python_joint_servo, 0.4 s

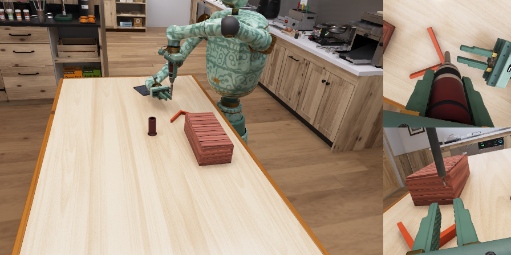R joints 32 24 -41 72 -68 69 -122, 485 -32 863, 9 100 -1, 100 -9 0, 18. L joints 119 8 -115 86 -90 85 40, 488 8 1019, 1 0 -100, -8 -100 0, 33. Torso joints 324. Base. Camera 1341 1231 1575, -55 -66 -51, -79 60 7
right.servo_j([0.564, 0.414, -0.718, 1.249, -1.194, 1.197, -2.124])
right.gripper.move(0.018)
left.servo_j([2.085, 0.133, -2.012, 1.493, -1.574, 1.477, 0.700])
left.gripper.move(0.033)
torso.move(0.324)
base.move(0.000, 0.000, 0.000)

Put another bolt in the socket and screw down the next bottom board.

right.servo_j([0.613, 0.704, -0.802, 1.466, -1.369, 1.130, -1.889])
left.servo_j([2.131, 0.341, -2.064, 1.577, -1.587, 1.492, 0.946])
left.gripper.move(0.000)
